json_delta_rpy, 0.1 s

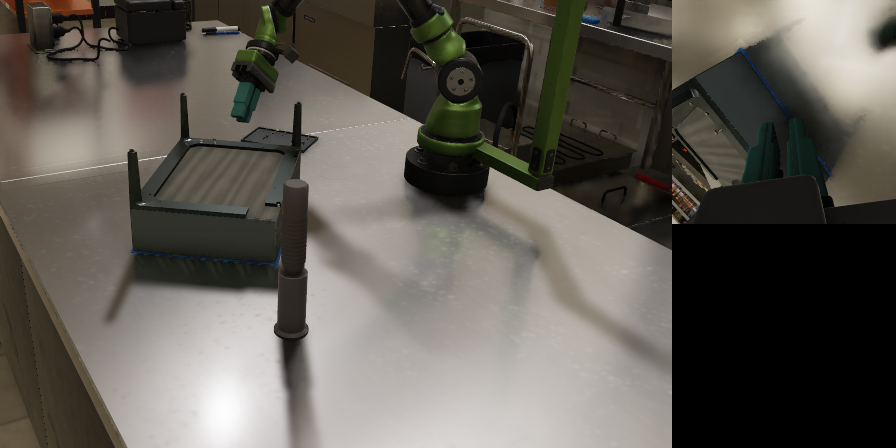R 333 -262 99, 52 40 -75, -71 -28 -64, 11. Camera 977 1098 604, -49 -75 -44, -85 52 5

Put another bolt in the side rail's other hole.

{"arm": {"position": {"x": -3.5, "y": -2.8, "z": -1.0}, "rotation": {"roll": 2.5, "pitch": 1.0, "yaw": -2.8}}}
